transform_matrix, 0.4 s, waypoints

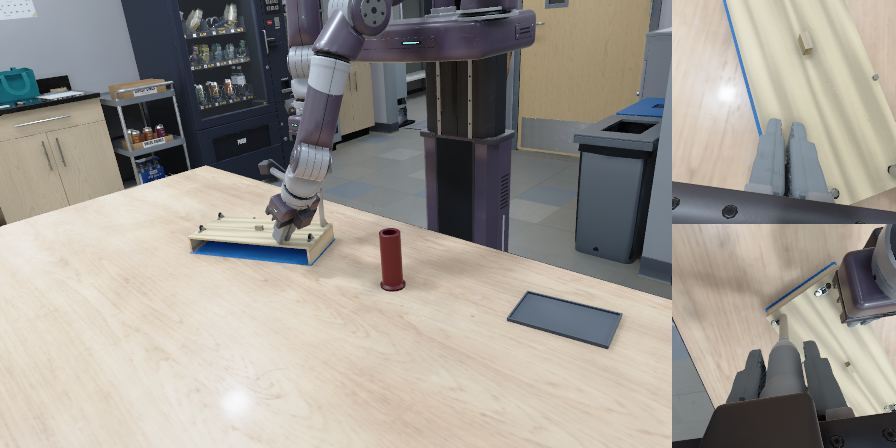R 372 -19 174, 2 0 -100, 100 2 2, 36. L 480 -32 59, 0 -58 -81, -100 0 0, 8. Base. Camera 1031 804 487, -59 -70 -39, -73 67 -10
right matrix: -0.021 1.000 0.022 0.372 1.000 0.021 0.004 -0.019 0.003 0.022 -1.000 0.174; gripper: 0.036
left matrix: -0.002 -1.000 0.000 0.480 -0.811 0.002 -0.585 -0.032 0.585 -0.001 -0.811 0.059; gripper: 0.008
base: 0.000 0.000 0.000

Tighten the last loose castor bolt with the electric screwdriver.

right matrix: 0.027 0.999 0.023 0.372 1.000 -0.027 0.007 -0.019 0.007 0.023 -1.000 0.170; gripper: 0.000
left matrix: -0.001 -1.000 -0.001 0.479 -0.807 0.002 -0.591 -0.032 0.591 0.000 -0.807 0.059; gripper: 0.009
